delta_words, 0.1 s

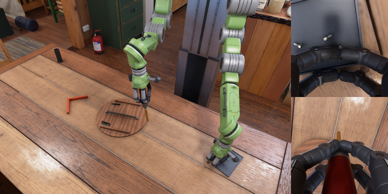R -9 664 706, 12 99 -6, -34 -2 -94, 0, tips 19 -5 145, 18 6 145, -18 9 145, -18 -11 146. L 354 949 556, 0 100 0, -86 0 -51, 0, tips 18 7 130, 18 -7 130, -18 -7 130, -18 7 130. Base. Camera 1710, 0 68 74, 100 0 0

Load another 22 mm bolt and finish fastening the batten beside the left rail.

R up 1t499509496i500487494m500486493r500514494 L down 1 away 1 tipaway 0t500498499i500504498m500504498r500496498
